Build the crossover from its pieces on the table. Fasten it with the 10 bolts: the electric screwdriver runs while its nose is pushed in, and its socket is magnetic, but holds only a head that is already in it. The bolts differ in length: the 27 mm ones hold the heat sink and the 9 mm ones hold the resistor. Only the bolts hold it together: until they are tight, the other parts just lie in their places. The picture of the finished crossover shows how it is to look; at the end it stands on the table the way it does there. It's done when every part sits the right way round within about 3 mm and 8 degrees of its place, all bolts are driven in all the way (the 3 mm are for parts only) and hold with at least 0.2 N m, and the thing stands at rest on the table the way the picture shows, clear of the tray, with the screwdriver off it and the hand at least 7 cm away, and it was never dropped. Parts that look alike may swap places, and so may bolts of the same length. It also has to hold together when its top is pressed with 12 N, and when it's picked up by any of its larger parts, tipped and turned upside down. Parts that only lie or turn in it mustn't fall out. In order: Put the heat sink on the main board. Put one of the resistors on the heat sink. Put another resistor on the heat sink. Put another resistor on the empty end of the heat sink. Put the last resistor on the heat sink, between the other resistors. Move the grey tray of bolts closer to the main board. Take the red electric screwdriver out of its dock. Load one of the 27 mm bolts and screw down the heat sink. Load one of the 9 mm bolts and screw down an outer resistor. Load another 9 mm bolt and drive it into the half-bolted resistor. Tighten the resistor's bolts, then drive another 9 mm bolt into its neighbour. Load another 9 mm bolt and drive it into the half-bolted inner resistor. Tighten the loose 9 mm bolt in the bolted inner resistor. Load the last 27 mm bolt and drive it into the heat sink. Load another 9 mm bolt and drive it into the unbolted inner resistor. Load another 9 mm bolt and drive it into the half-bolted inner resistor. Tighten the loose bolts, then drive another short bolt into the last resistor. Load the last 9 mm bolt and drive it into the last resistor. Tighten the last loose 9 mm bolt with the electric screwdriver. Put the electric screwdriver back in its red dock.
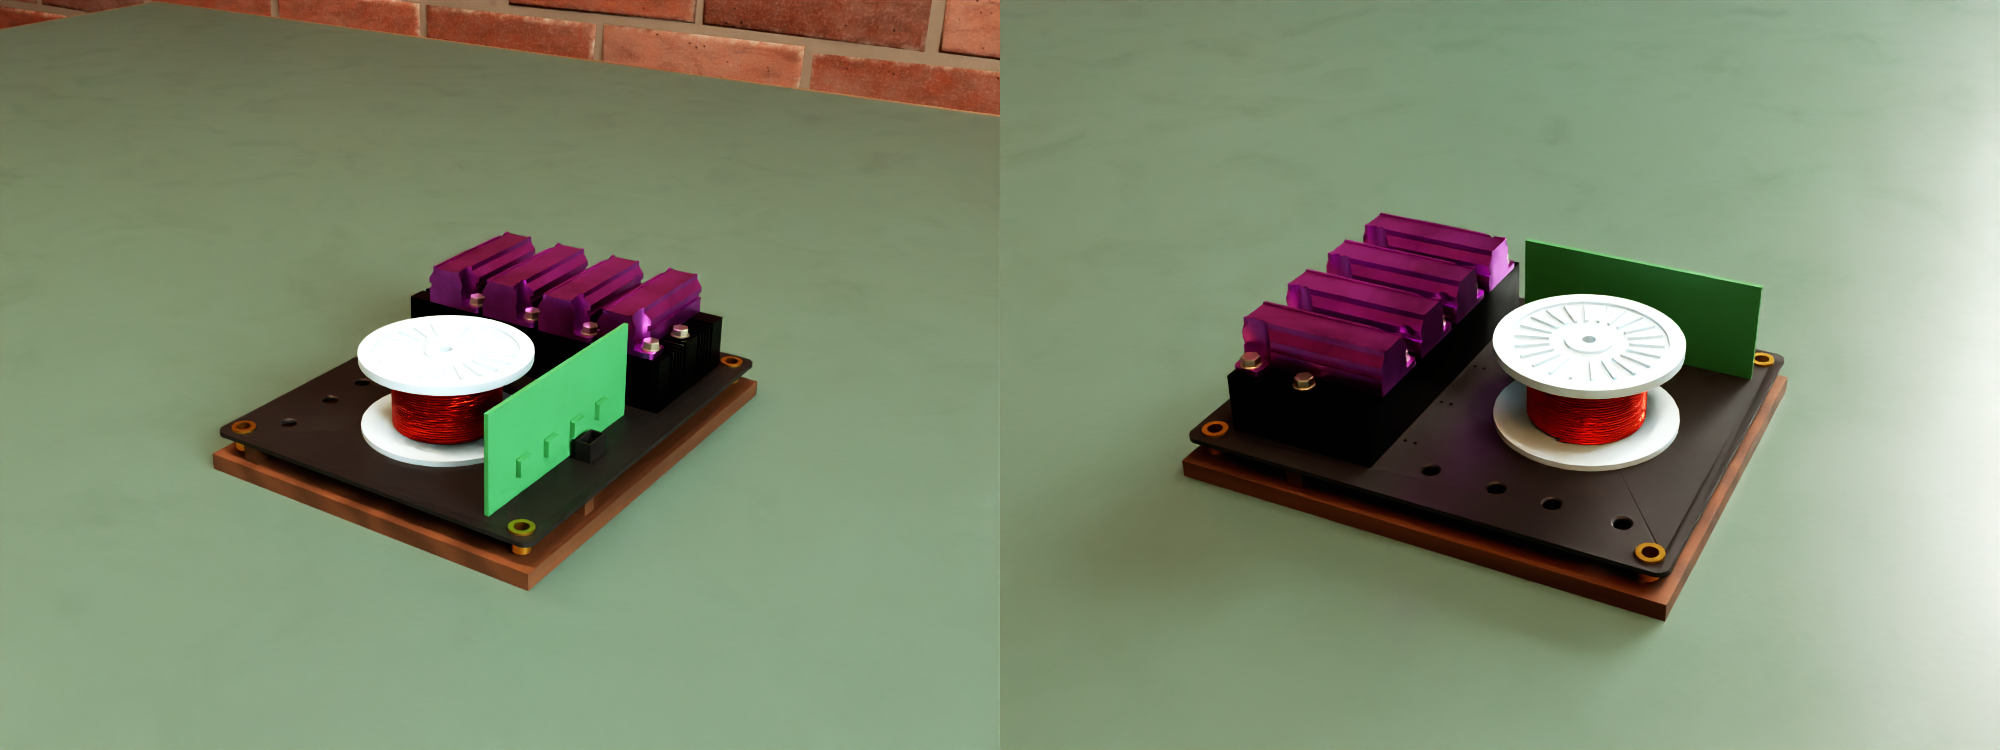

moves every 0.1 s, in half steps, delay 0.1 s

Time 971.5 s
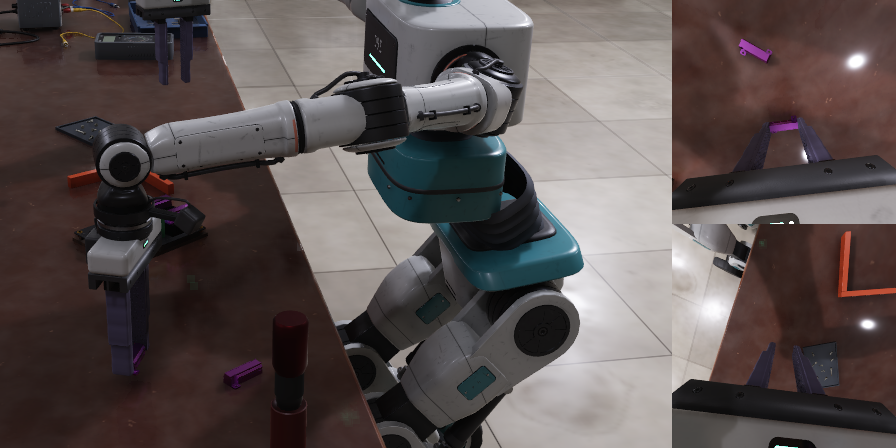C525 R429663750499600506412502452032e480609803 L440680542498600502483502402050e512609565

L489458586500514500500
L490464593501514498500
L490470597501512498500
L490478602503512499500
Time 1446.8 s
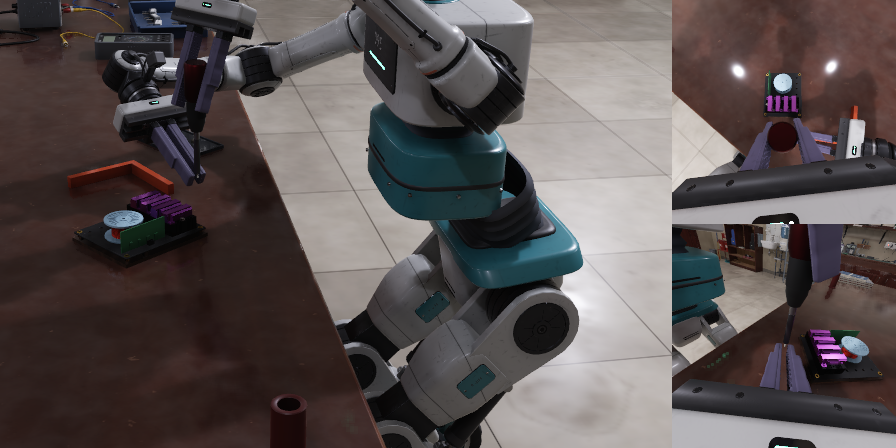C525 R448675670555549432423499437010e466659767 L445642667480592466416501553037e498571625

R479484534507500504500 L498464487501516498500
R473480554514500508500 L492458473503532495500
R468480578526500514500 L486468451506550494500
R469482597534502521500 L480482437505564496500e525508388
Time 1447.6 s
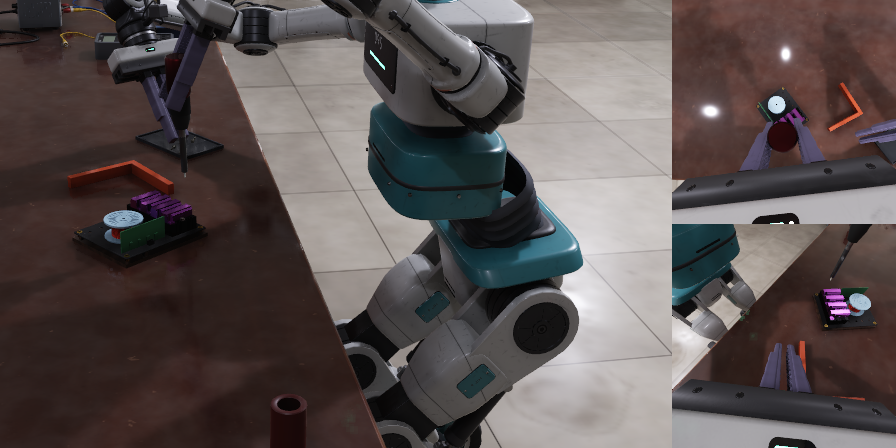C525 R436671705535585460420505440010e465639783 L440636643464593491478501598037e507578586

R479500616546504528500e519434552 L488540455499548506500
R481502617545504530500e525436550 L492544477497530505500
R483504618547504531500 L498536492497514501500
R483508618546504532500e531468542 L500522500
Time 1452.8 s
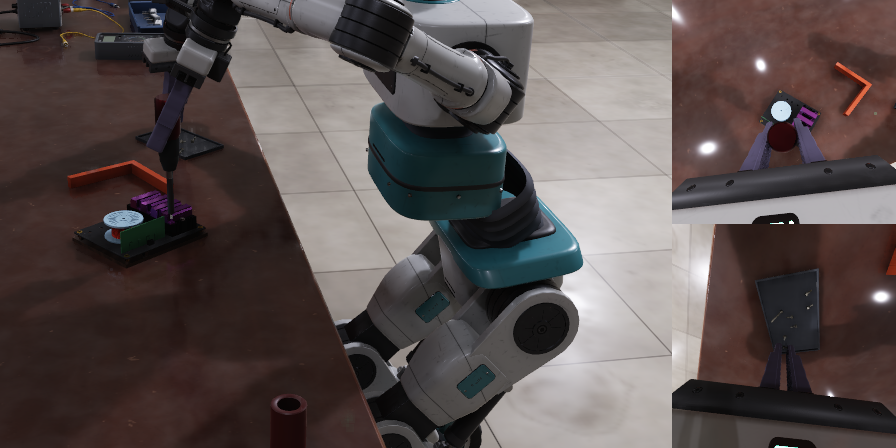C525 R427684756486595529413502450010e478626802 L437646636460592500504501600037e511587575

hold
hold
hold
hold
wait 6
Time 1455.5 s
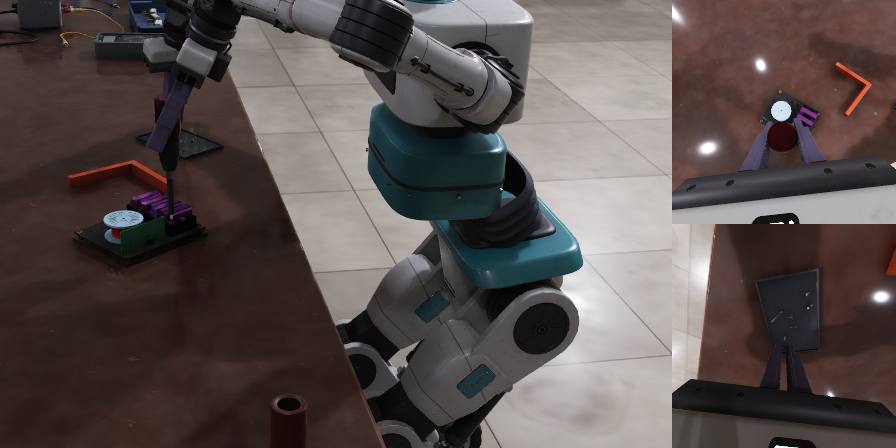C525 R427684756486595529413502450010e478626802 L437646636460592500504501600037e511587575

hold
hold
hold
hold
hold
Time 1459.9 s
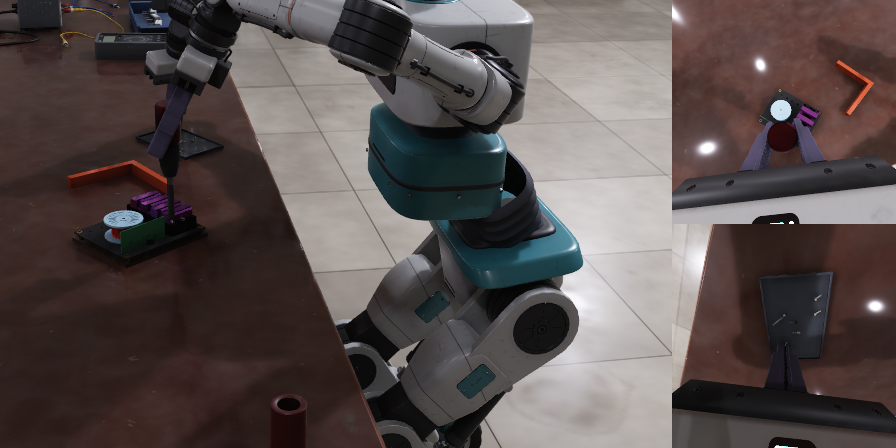C525 R427690756483595527419502442002e480628804 L438649636460591501504501600037e511588574

L501502503
L497502501
L496502498
L498500499
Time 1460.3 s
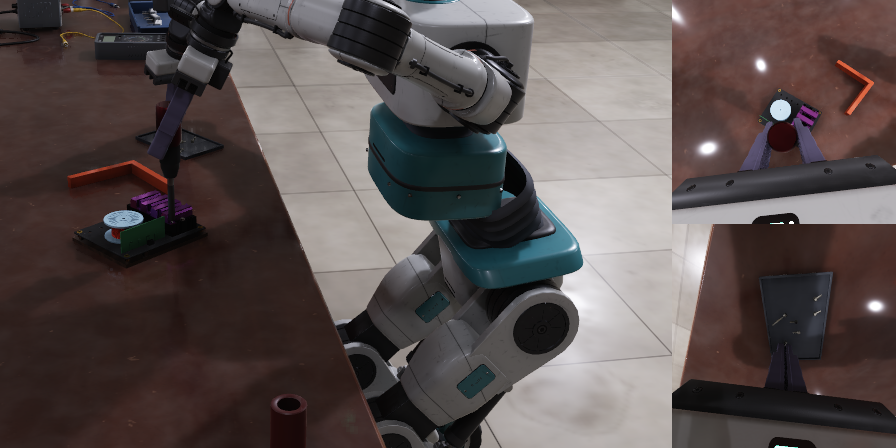C525 R427690756483595527419502442002e479628804 L438649636460592500504501600037e510588575

hold
hold
hold
hold
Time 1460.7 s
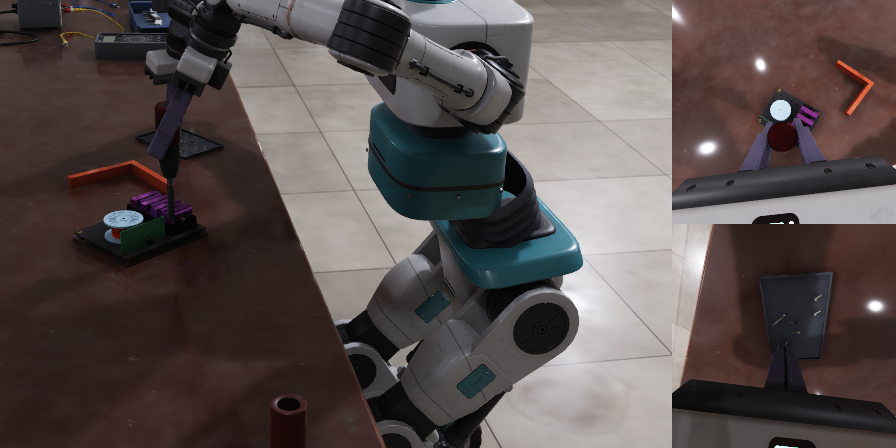C525 R427690756483595527419502442002e479628804 L438649636460592500504501600037e510588575

hold
hold
hold
hold
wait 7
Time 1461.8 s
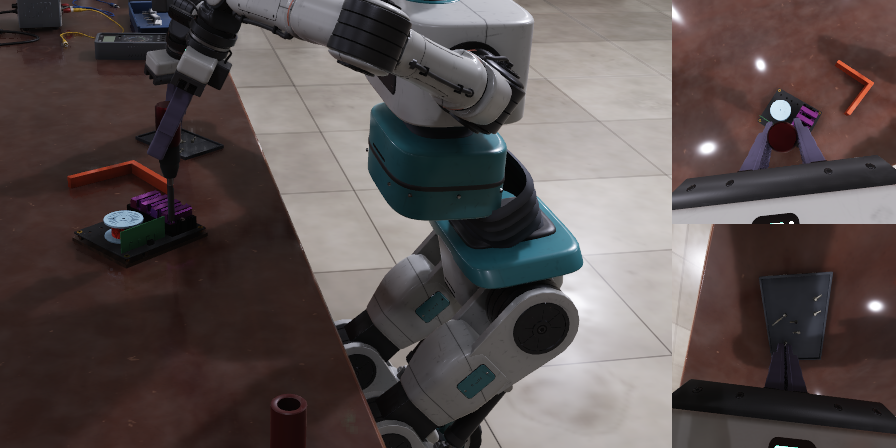C525 R427690756483595527419502442002e479628804 L438649636460592500504501600037e510588575

hold
hold
hold
hold
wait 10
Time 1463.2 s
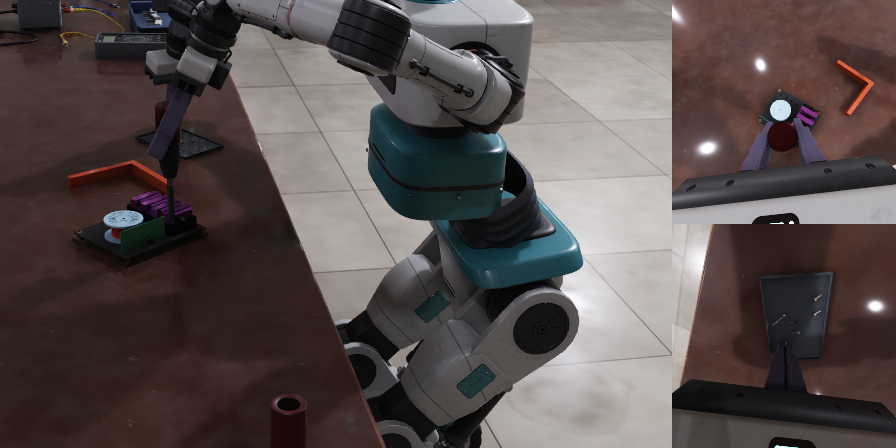C525 R427690756483595527419502442002e479628804 L438649636460592500504501600037e510588575

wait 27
R500498500 L500502500
R502488501 L500506500
R500468491498500499500 L501512498
R501450478493502496500 L501518498
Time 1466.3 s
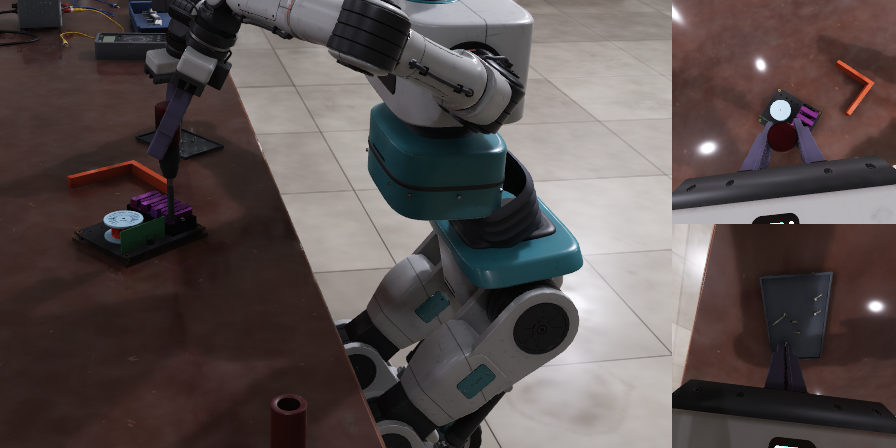C525 R427688756483595527419502442002e479627803 L438650636460592500504501600037e510588575

R500446450486502492500 L501518498
R497454418479502488500
R492464398477504487500
R494472391475504486500 L499514497
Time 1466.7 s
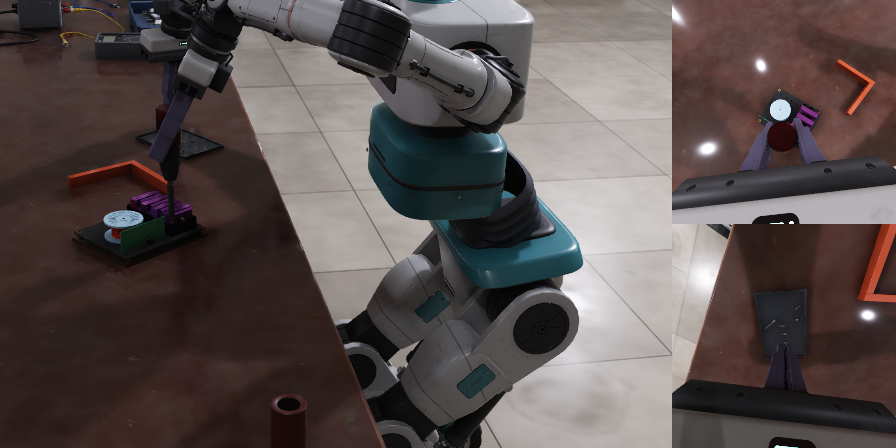C525 R427677742490598515418500443002e471625796 L438651636460591500504501600037e510589575

R495476390475504488500
R496478388475504488500
R496484386475504486500
R496488386477504487500 L499514497
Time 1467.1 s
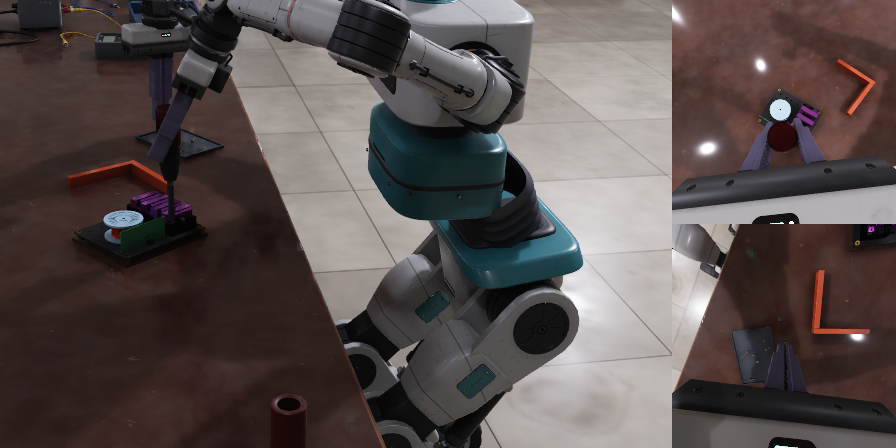C525 R426671717500600497416499446002e462625782 L438651636460592500504501600037e510589575

R495492385477502487500
R496492383476502489500
R497492384475504488500 L498514499
R501494386475504486500 L499516497
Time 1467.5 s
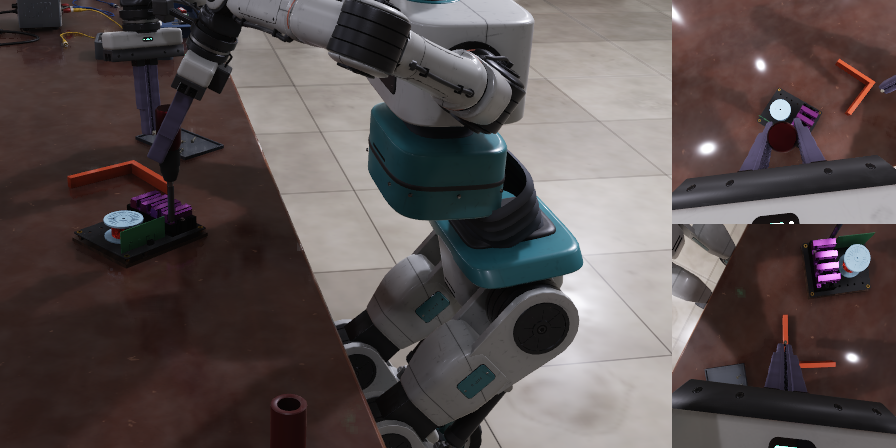C525 R425669695509598482415498447002e458626771 L438651636460592500504501600037e510589575

R498498387477504487500
R496498388477504487500 L501516498
R496500388477504487500
R499504390477504487500
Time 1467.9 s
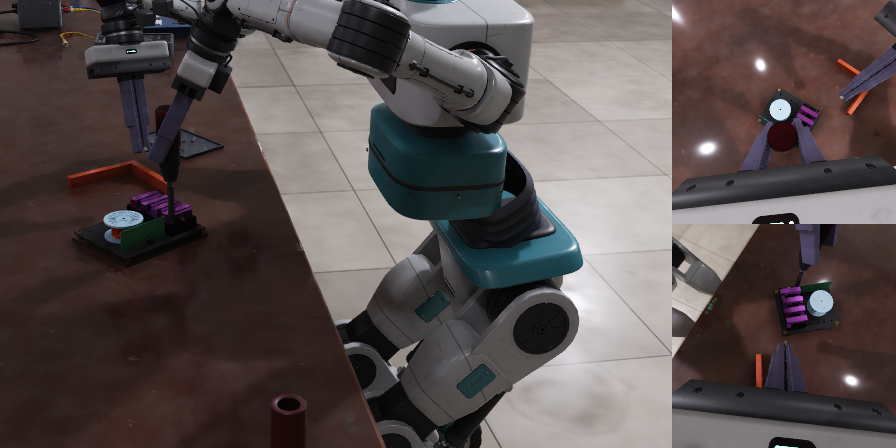C525 R425667669519592465414499450002e454629755 L438651636460592500504501600037e510589575

R501510391477504487500
R502514394477502487500
R505524409481502489500
R507536433486504492500
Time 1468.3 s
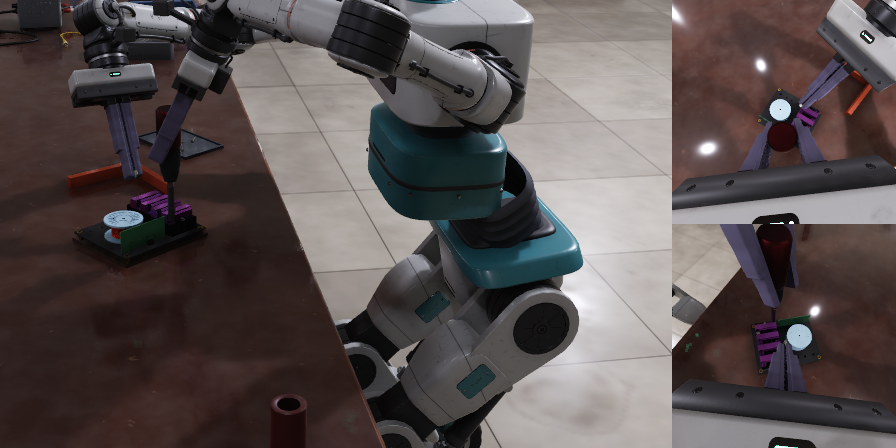C525 R426669643529581449413500451002e455634735 L438651636460592500504501600037e510589575

R505536457
R504528477 L499514497
R501518489500500500500
R499512497 L499514497
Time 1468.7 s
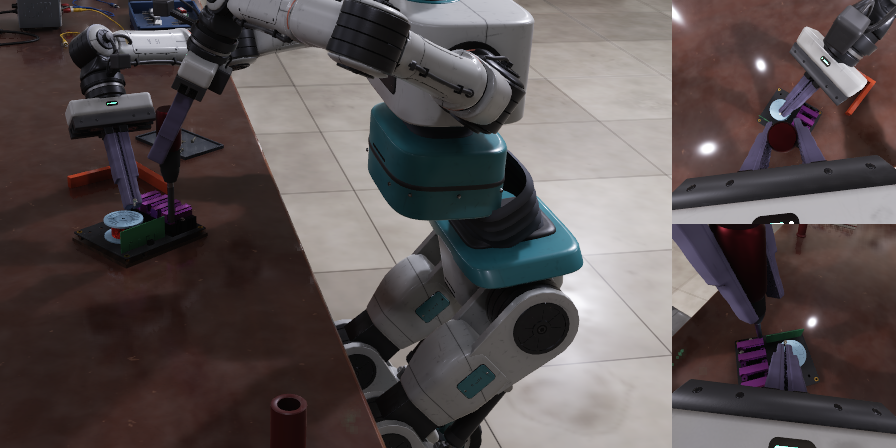C525 R428675634530578445412500453002e456637731 L438651636460592500504501600037e510589575

R498510499
R500510500
R500510500500500500500 L501514498
hold
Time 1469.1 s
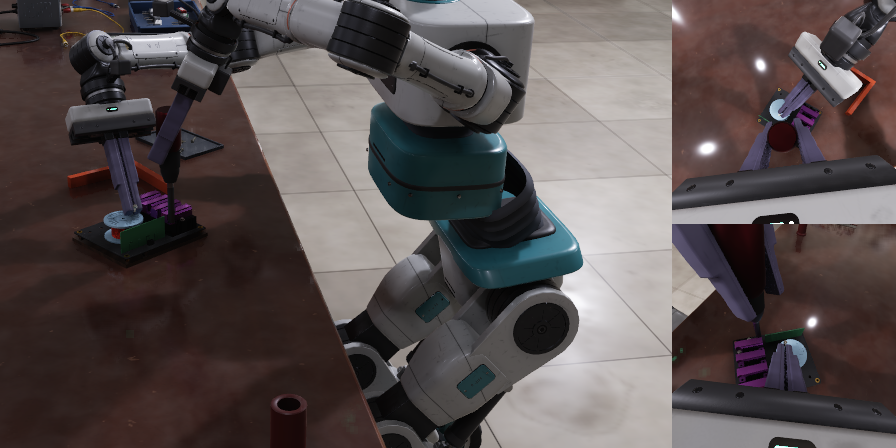C525 R428676634530577444412500453002e456637731 L438651636460592500504501600037e510589575

hold
hold
hold
hold
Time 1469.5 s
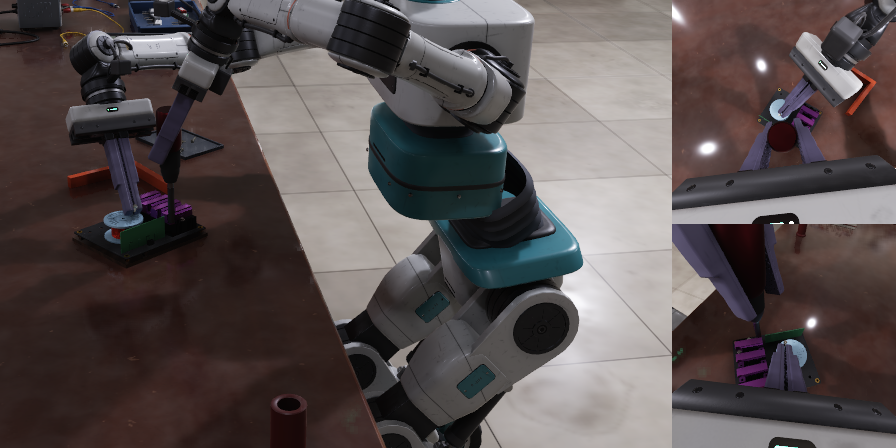C525 R428676634530577444412500453002e456638731 L438651636459591500504501600037e510589575

hold
hold
hold
hold
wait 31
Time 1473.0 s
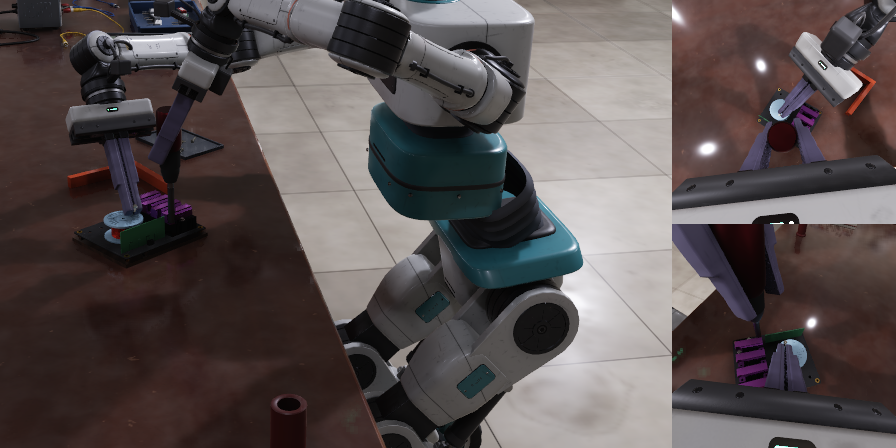C525 R428676634530577444412500453002e456638731 L438651636459591500504501600037e510589575

hold
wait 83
L499510497
L499506497
L499496497
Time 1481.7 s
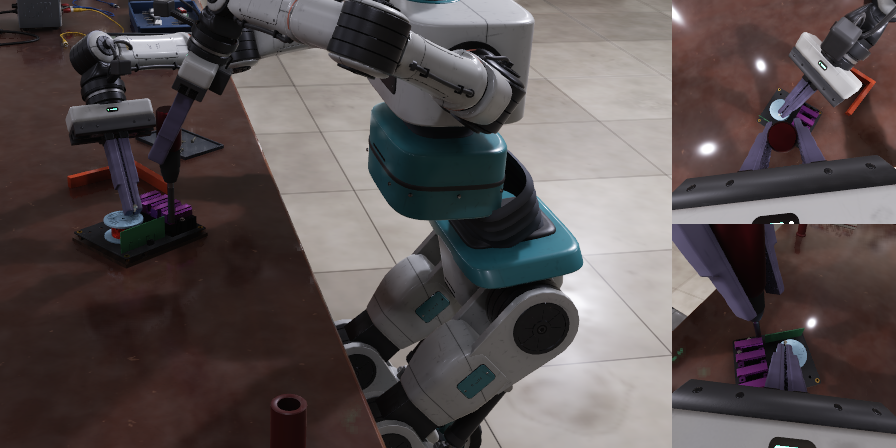C525 R428676634530577444412500453002e456638731 L438651636460591500504501600037e510589575

L499482497e504486505
L500470504
L503456520
L508468539
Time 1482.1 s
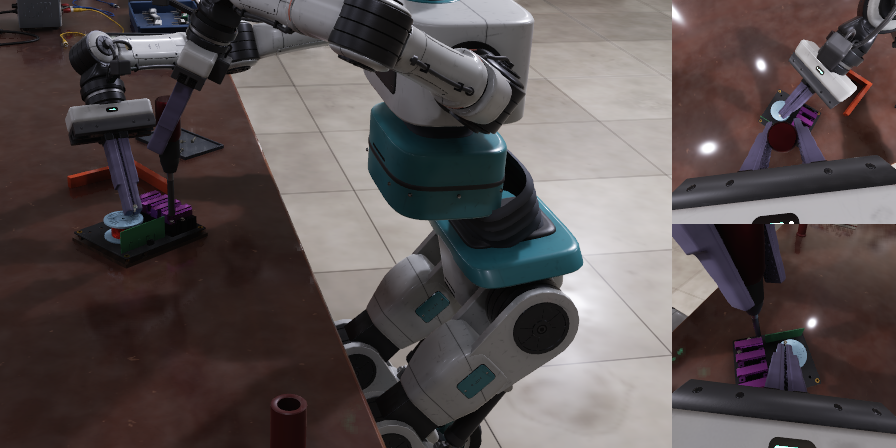C525 R428676634530577444412500453002e456638731 L438646637460592500504502600037e510587575

L511486550
L511506547
L507522529
L502528513
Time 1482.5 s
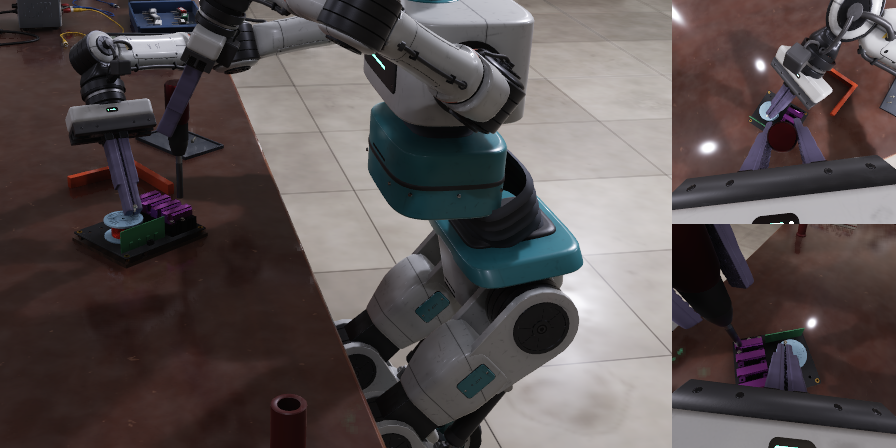C525 R428676634530577444412500453002e456638731 L440645647460592499504502600037e507583581

L501524503
L500516500
L500508500
L500504500
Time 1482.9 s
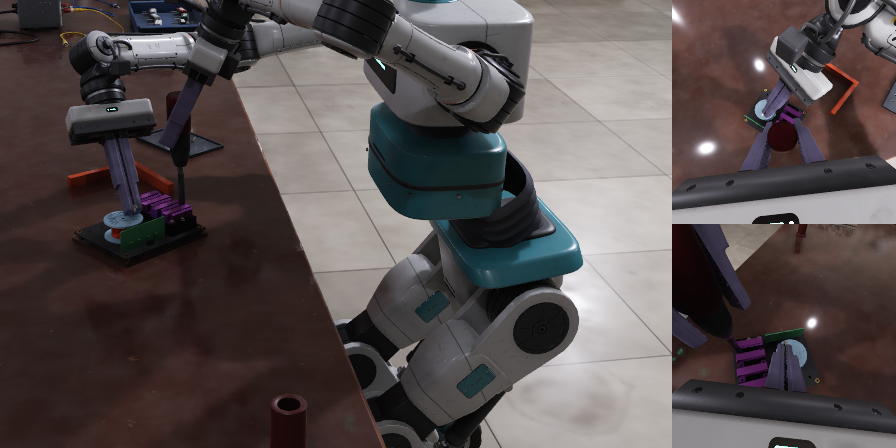C525 R428676634530577444412500453002e456638731 L440650648460592500504502600037e505585582

L500504500
L500506500
hold
L500508500
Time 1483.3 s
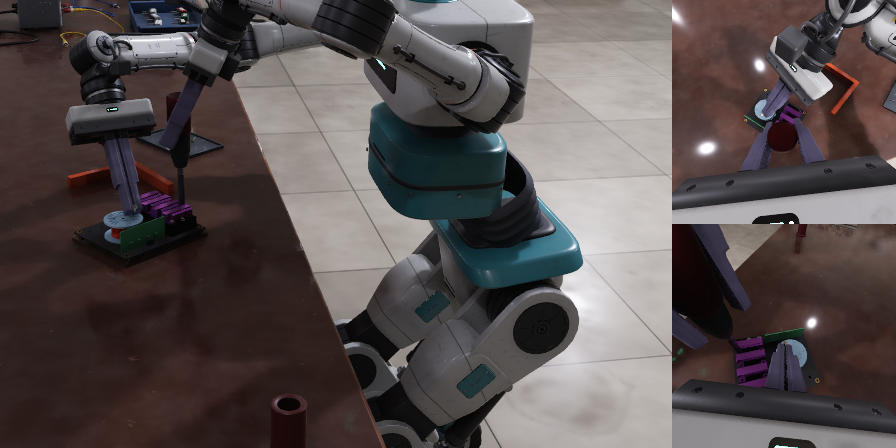C525 R428676634530577444412500453002e456638731 L440650648460592500504502600037e505585582

hold
L500508500
hold
Le503496499
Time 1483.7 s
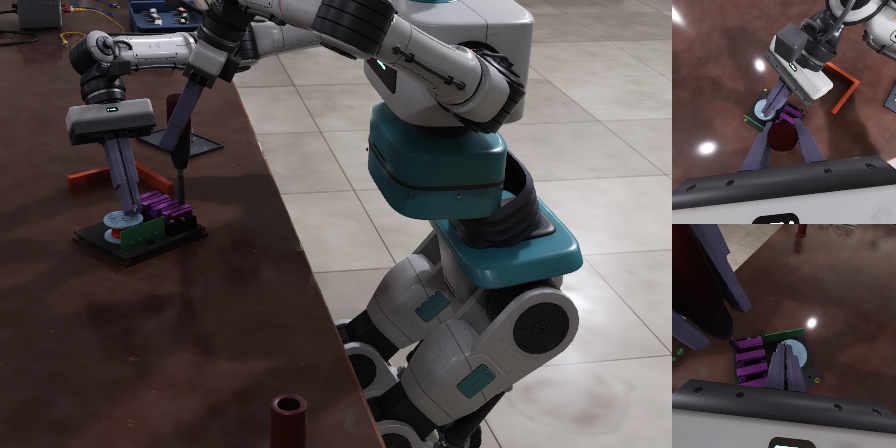C525 R428676634530577444412500453002e456638731 L440650648460592499504502600037e505585582

L500506500
L500508500
hold
hold
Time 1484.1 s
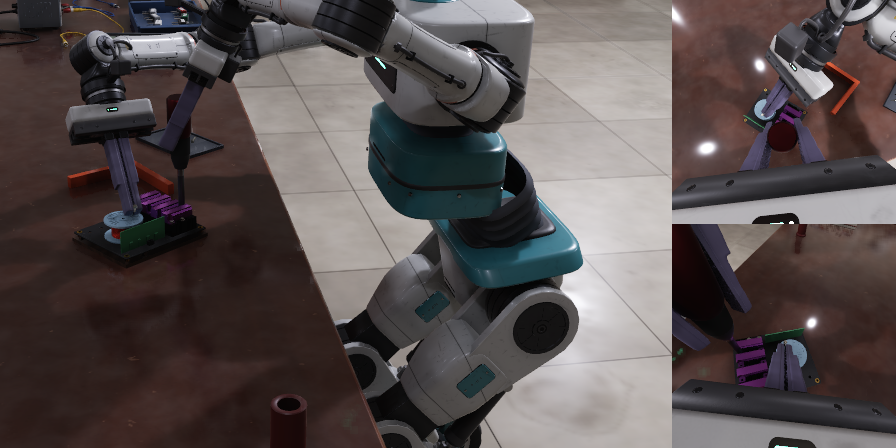C525 R428676634530577444412500453002e456637731 L440650648460592500504502600037e505584582

L500508500
L500510500
hold
L500510500
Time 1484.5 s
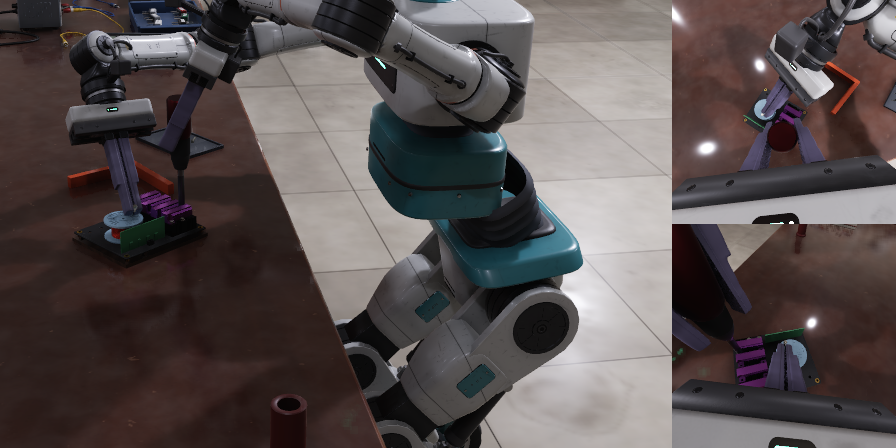C525 R428676634530577444412500453002e456637731 L440651648460592500504502600037e505585582

L500512500
L500516500
L500516500
L500516500
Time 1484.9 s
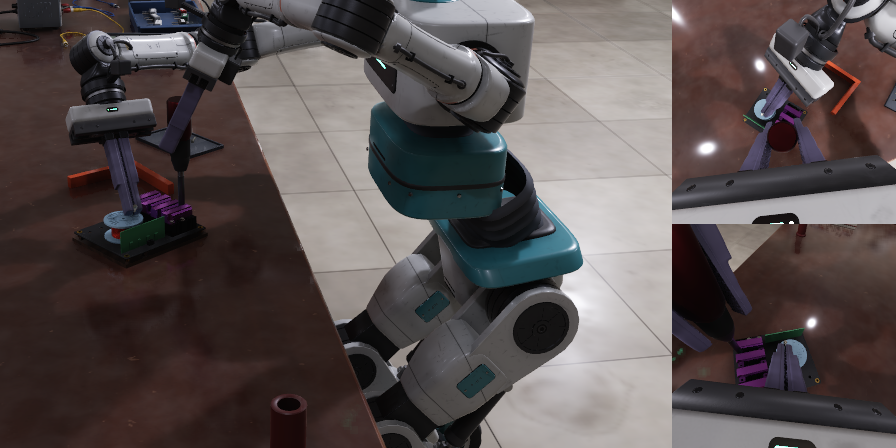C525 R428676634530577444412500453002e456637731 L440651648460591499504502600037e505585582

hold
hold
hold
hold
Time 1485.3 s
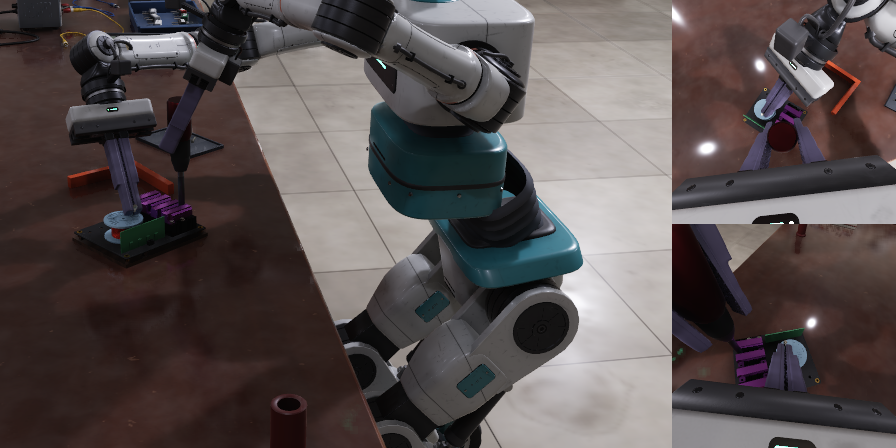C525 R428676634530577444412500453002e456638731 L440651648460591499504502600037e505585582

hold
hold
hold
hold
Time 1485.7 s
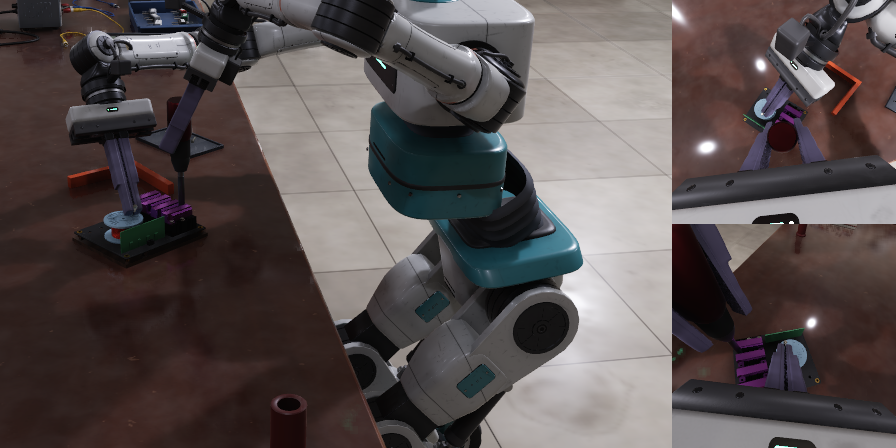C525 R428676634530577444412500453002e456638731 L440651648459591499503502600037e505585582

hold
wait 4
L498512499
L498508499
L498502499
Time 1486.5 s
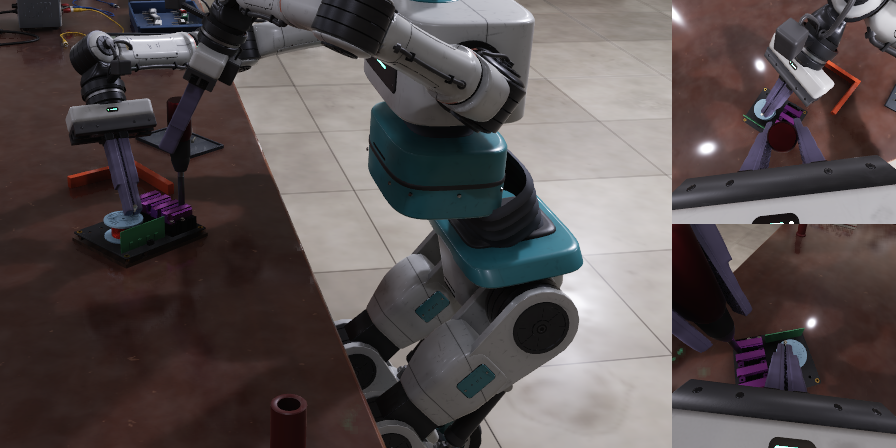C525 R428676634530577444412500453002e456638731 L440651648460592499504502600037e505585582

L500500500
L500502500
hold
hold
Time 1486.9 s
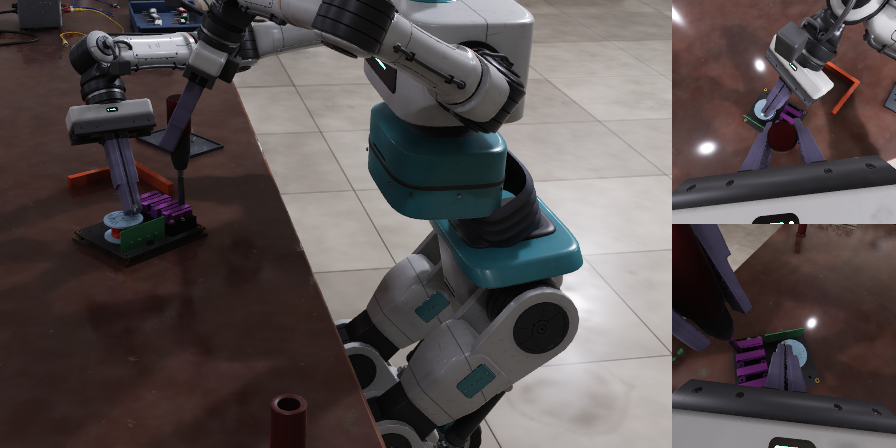C525 R428676634530577444412500453002e456638731 L440651648460592500504502600037e505585582

L500504500
hold
hold
hold
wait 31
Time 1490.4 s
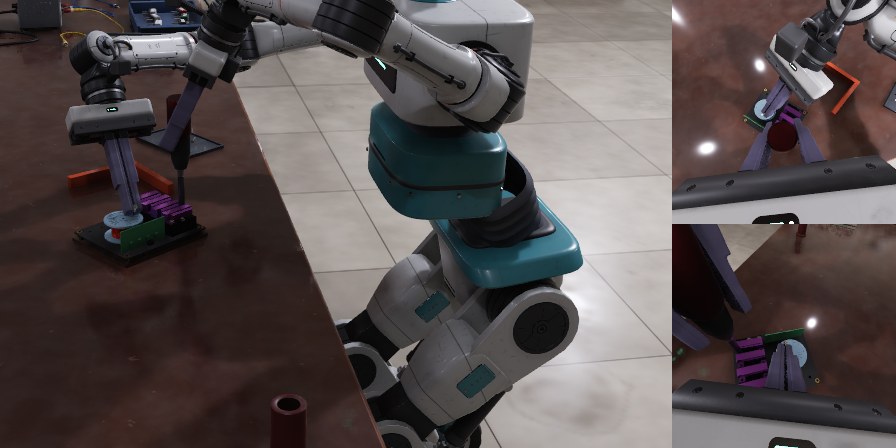C525 R428676634530577444412500453002e456637731 L440650648460592500504502600037e505585582

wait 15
L500500500
L500494500
L498482499
L497466501
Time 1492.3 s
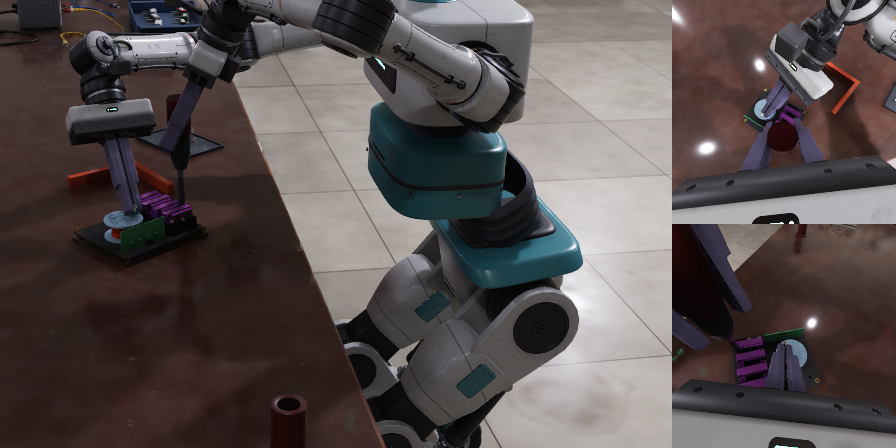C525 R428676634531577444412500453002e456637731 L440650648460592500504502600037e506584582

L497454501
R499508502 L499454502
R497502505 L500450500
R495492509 L498448499e512480507
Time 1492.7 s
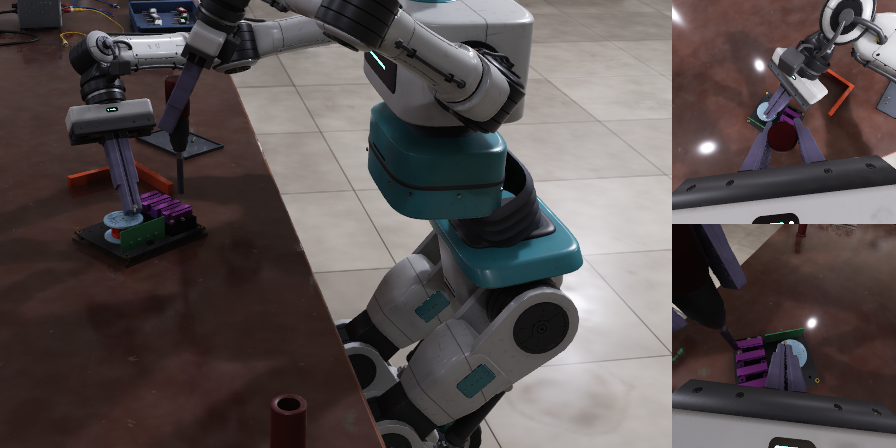C525 R428676634530577444412500453002e456637731 L440640648460592500504502600037e507581583

R493468517500500500500 L499448506500504500500
R496448528496498498500 L503452515500510500500
R511446547488492493500 L506464531500518500500
R530454562480486487500 L508476543500524500500
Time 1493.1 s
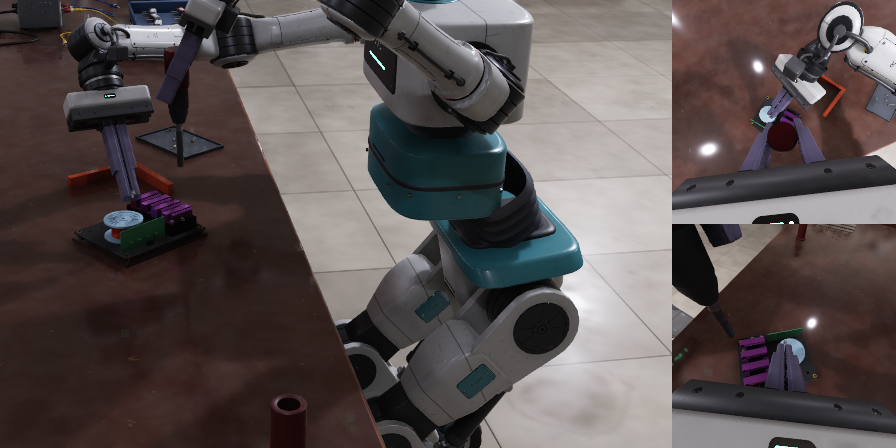C525 R427668639532576443412500452002e455636737 L440630650460592502509501600037e508578585

R546482573476484482500 L510488551500526500500
R557510575474482481500 L510494551500528500500
R558530573475484484500 L510500553500528500500e486500517
R558540569480486487500 L510506551500528500500
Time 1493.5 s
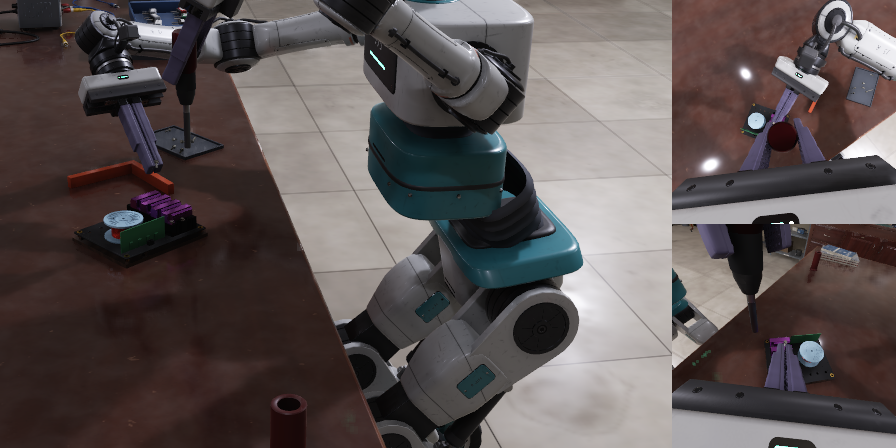C525 R437666655546560435418500442002e458648756 L442627661462592510530502595037e505578589

R550540559485490490500 L511514550502526501500
R538536546490492492500 L512524541502524501500
R527526531494494494500 L507530524500516500500
R515516518 L502528508500506500500
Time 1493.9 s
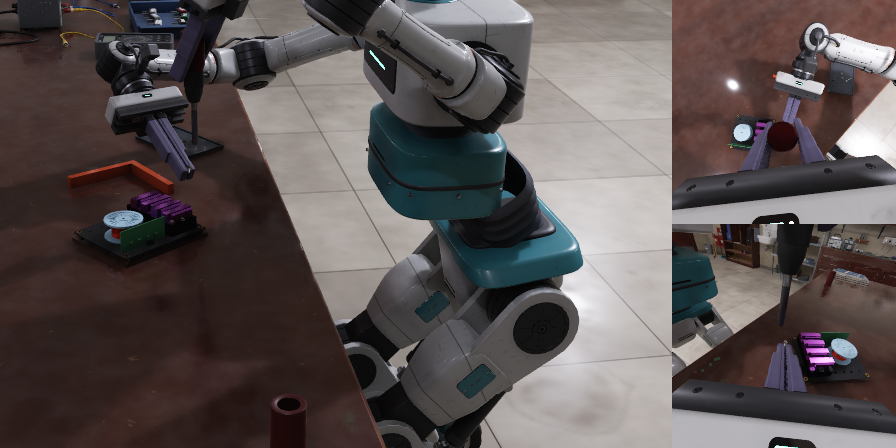C525 R446673666554551432422499437002e464656765 L444631670464592517546502589037e502580591

R507508508 L502520501
L501512498
L501504498
hold
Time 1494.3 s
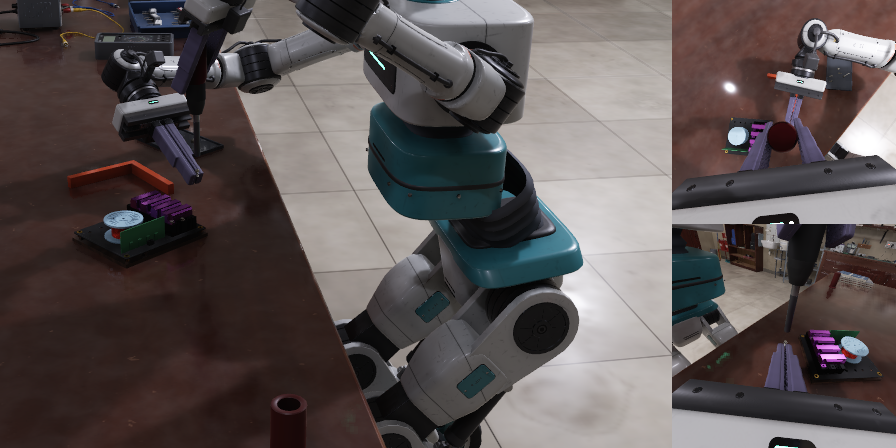C525 R448675669555549433423499436002e465658767 L444636671464592518548502588037e501583590

hold
L500498500
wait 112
L500502500
L500510500
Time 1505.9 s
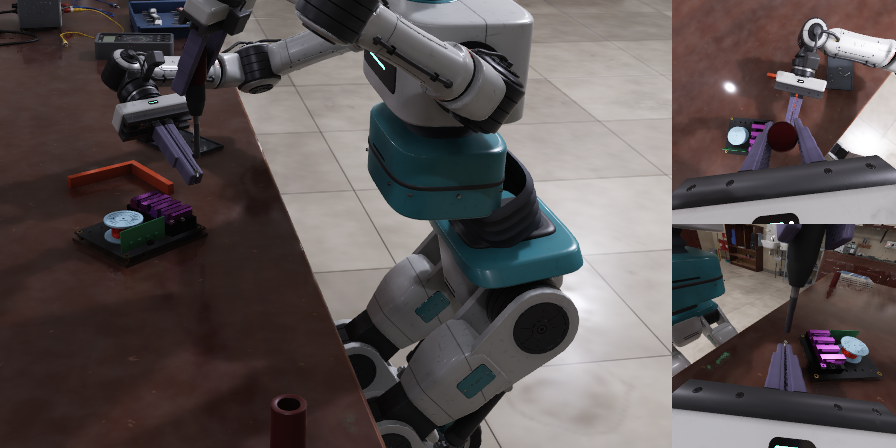C525 R448675669555549433423499436002e465658767 L444636671464592518548502588037e500583590

L500518500
L501522498e500502496
L501518498
L501510498
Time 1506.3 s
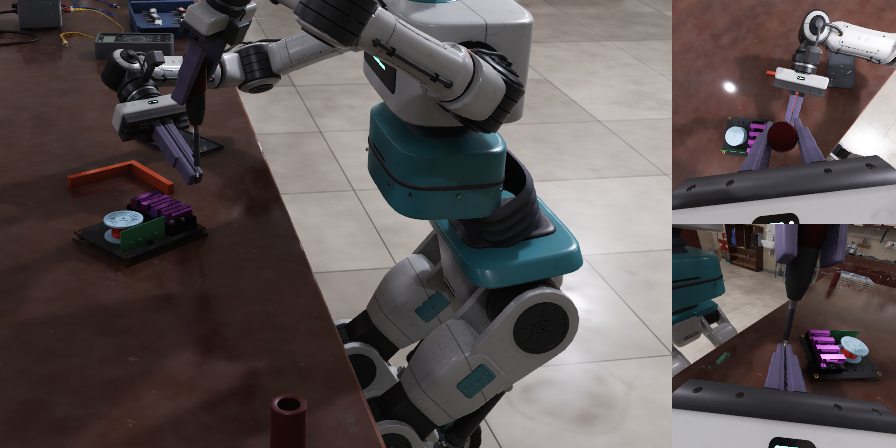C525 R448675669555549433423499436002e465658767 L444641671464592518548502588037e500584589

L500506500
L498502499
hold
L501498498
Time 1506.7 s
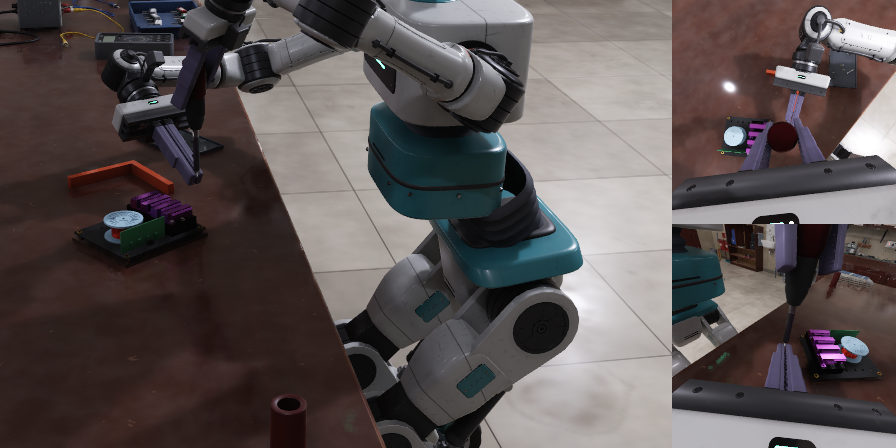C525 R448675669555549433423499436002e465658767 L444642671464592518548501588037e500584589

L503498499
L504498500499498502500
L502498501500494500500
L496500503500490500500
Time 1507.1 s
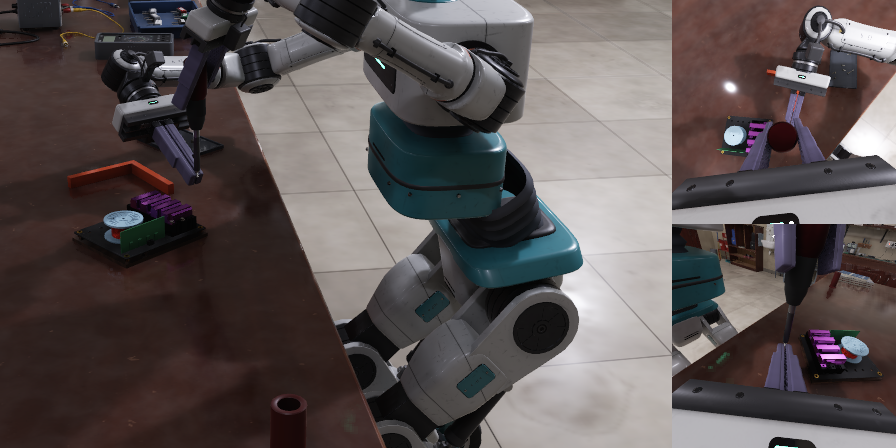C525 R448675669555549433423499436002e465658767 L444642671463591517547502588037e500584589

L496500500500486500500
L495500497500482500500
L497500494502476501500
L499500493502472501500
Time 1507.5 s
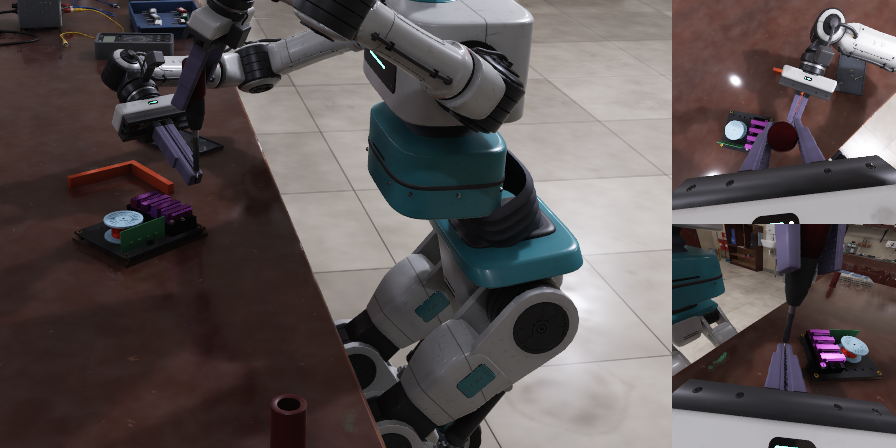C525 R448676669555549433423499437002e465658767 L444642670462592512533501594037e500582592

L501500494499468502500
L501500494499464502500
L500500496500462500500e504474534
L500500496500462500500
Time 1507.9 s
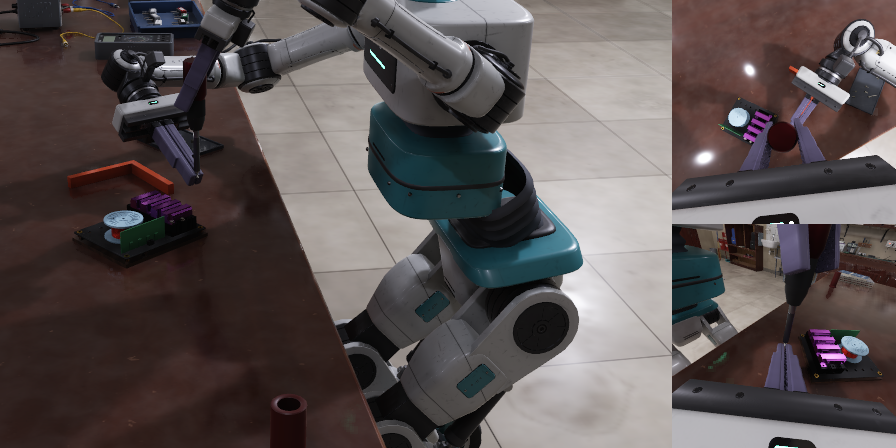C525 R448676669555549433423499436002e465658767 L444642669460592503511501599037e500578596

L499500497499462502500
L497500494500462500500
L498502492500462500500
L500502491500462500500
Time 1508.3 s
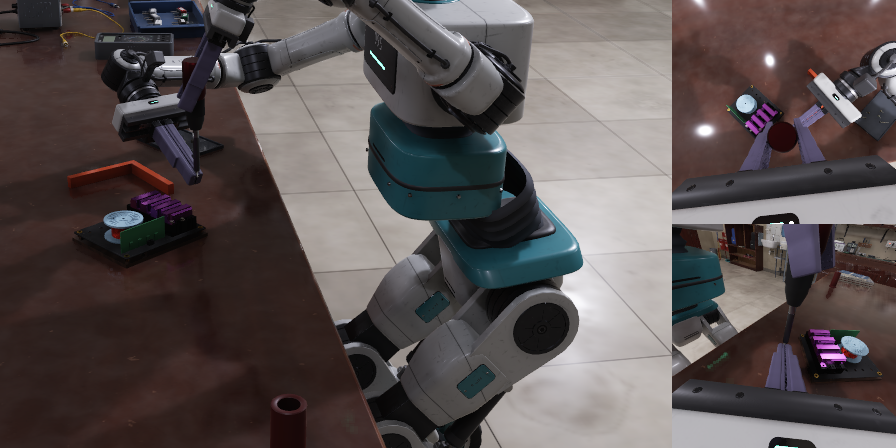C525 R448675669555549433423499437001e465658767 L444642669462592491481502598037e500574604

R502498501498500499500 L505500491499464502500
L506498494499464502500
L503500495499462502500
L502500496499462502500
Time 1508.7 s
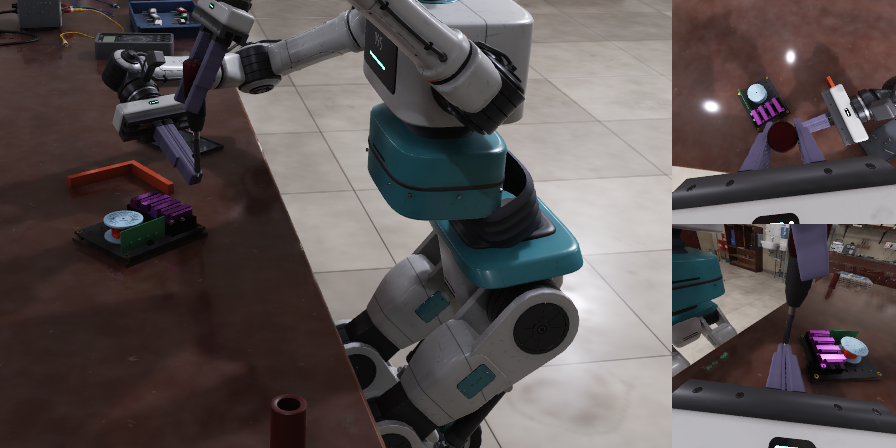C525 R448675669555549432423499437000e465658767 L444642668466592480453502589037e499572611

L502498496500464500500
R500498500 L503498495500464500500e500492534
L505498496499462502500
L506498497499462502500
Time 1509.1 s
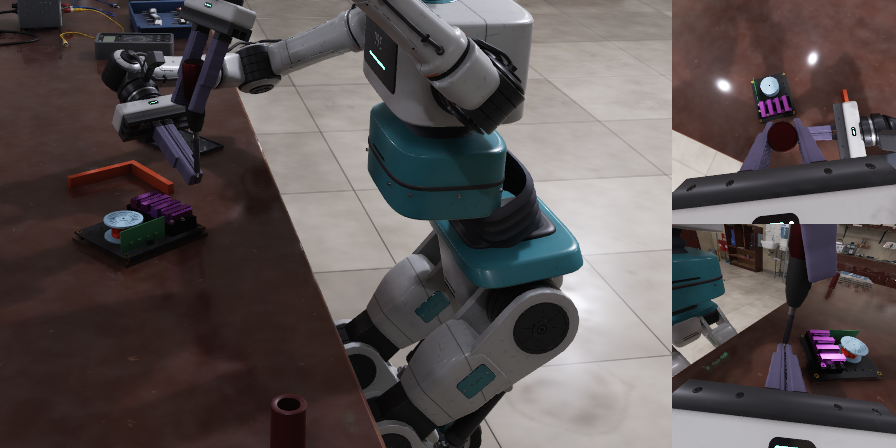C525 R448675669555549432423499437001e465658767 L445642667474592470427502569037e498571621

L505500496499462502500
L503500495500464500500
hold
L500500500499502502500
